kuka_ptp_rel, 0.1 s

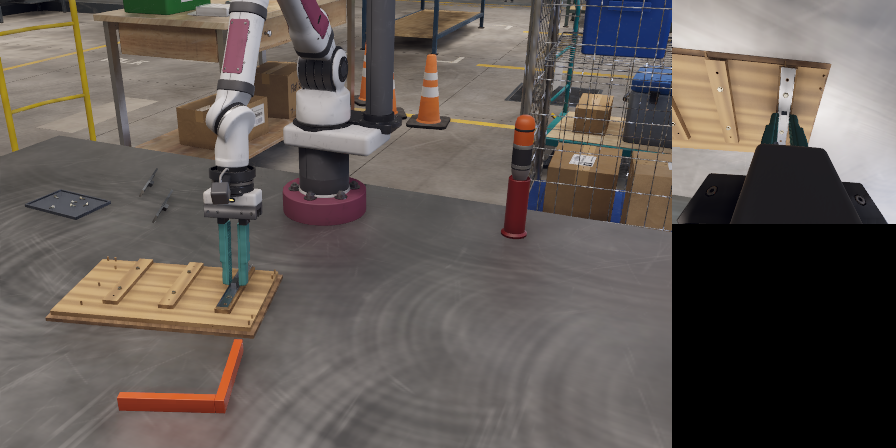R joints -3 35 119 2 21 155, 382 32 800, 15 5 -99, -28 96 1, 14. Camera 1176 582 1318, -82 -39 -41, -42 91 -1

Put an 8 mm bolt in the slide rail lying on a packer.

PTP_REL {A1 0.00, A2 -0.92, A3 0.02, A4 -0.59, A5 1.02, A6 0.08}
